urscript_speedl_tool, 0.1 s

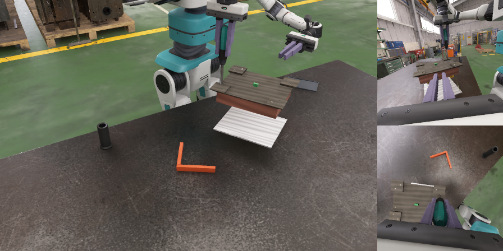R 119 476 1084, -4 100 -6, -86 0 50, 27. L 392 580 1276, -69 14 -71, -72 0 69, 13. Base. Camera 802, 0 59 81, 100 0 0

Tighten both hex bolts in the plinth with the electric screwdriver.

speedl(in_tool([-0.004, 0.000, -0.004, 0.00, -0.01, -0.97]), a=5) # right
rq_move(255) # right
speedl(in_tool([0.000, 0.000, 0.000, 0.00, 0.00, 0.00]), a=5) # left
rq_move(230) # left
set_base([0.000, 0.000, 0.00])
